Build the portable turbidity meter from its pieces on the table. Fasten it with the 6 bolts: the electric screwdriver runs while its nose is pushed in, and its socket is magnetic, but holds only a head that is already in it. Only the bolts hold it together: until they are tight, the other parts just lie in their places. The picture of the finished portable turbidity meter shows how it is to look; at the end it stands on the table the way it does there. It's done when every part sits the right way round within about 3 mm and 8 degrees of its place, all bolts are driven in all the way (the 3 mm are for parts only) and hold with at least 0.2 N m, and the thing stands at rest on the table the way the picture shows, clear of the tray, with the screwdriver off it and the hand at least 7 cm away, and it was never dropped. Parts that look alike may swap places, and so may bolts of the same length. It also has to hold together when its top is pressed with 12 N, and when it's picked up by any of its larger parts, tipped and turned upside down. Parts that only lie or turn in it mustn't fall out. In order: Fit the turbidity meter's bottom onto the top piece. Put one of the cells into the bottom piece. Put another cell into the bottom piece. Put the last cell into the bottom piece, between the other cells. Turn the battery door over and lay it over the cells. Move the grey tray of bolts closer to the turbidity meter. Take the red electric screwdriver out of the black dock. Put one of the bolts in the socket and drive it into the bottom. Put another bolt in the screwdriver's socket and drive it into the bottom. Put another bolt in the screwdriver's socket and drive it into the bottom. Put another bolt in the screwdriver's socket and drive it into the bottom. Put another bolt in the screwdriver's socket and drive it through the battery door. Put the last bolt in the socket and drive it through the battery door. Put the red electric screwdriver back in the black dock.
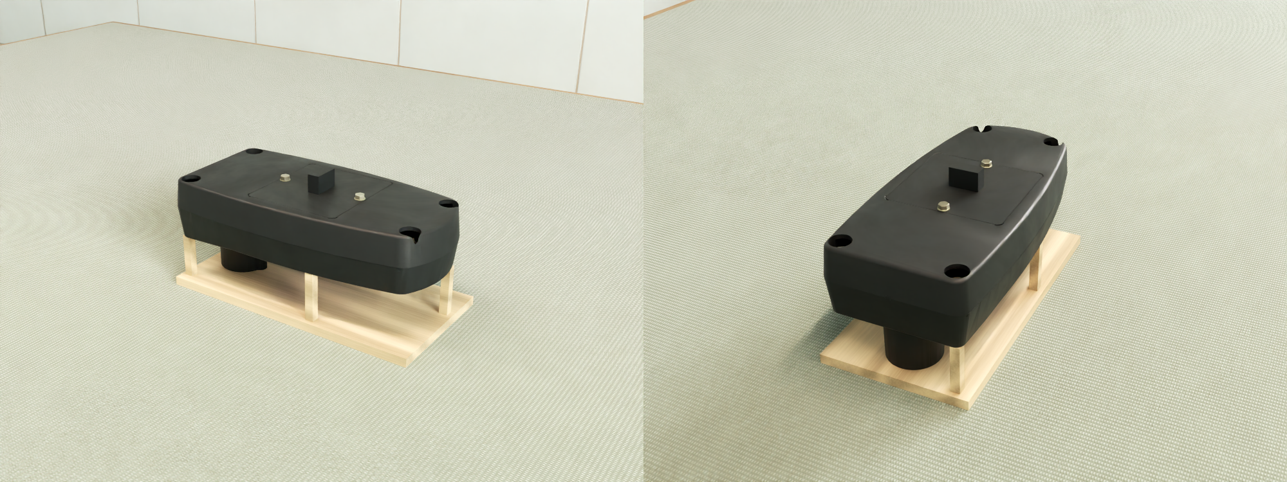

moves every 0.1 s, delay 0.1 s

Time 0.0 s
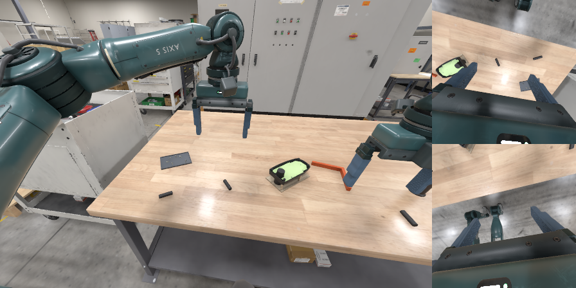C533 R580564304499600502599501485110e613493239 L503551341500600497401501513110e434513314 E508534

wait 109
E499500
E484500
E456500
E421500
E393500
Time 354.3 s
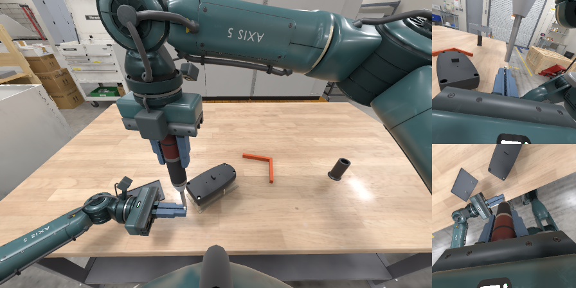C539 R476556304500600503598501482034e552511306 L477598306600502499499497400003e376583248 E500539

R499508499 L500499500
R500507499
R501506500
R501506500 L500498500500500500509
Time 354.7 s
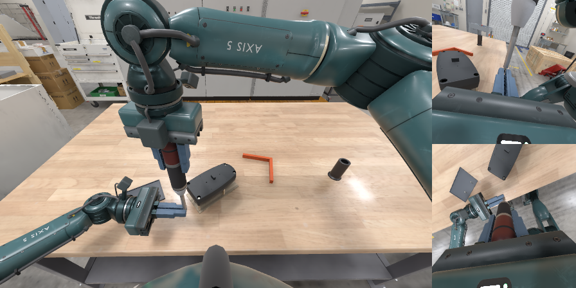C539 R476559303499600503598501482034e552513306 L477599306600503499499497400003e376582248 E500539

hold
R500503500
R500504500
hold
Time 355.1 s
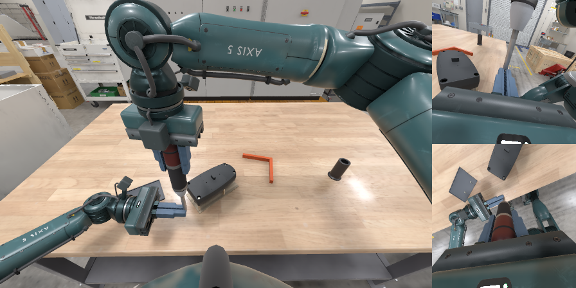C539 R476560303499600503598501482034e553513307 L477598306600504499499497400003e376582249 E500539

R500504499
hold
hold
hold
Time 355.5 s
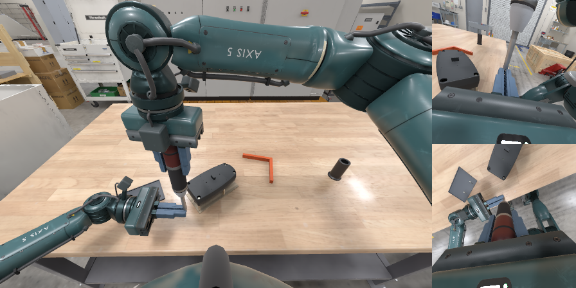C539 R476561303499600503598501482034e552514307 L477599306600504499499497400003e376582249 E500539

L501498500
R500499500500500500500 L500500500500500500500
hold
hold
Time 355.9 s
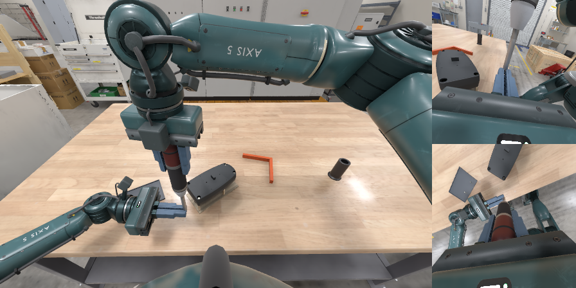C539 R476560303499600503598501482034e552514307 L477599306600504499499497400003e376582249 E500539

hold
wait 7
L500499500500500500514
R500499500 L500499500500500500509
R500497500
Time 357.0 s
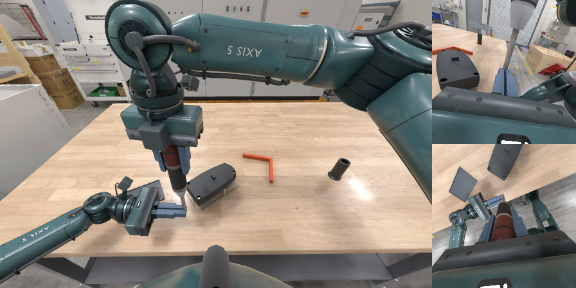C539 R476560303499600503598501482034e552514307 L477599306600504499499497400005e376582249 E500539

R500496500
hold
hold
R500498500
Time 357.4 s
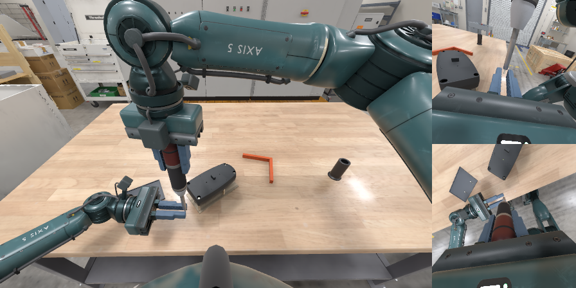C539 R476560303499600503598501482034e552513307 L477598306600504499499497400012e376582249 E500539

R500494500
R499489501500499500500 L499500500
R498489506500491500500 L494500500
R498492514500481500500 L487499501
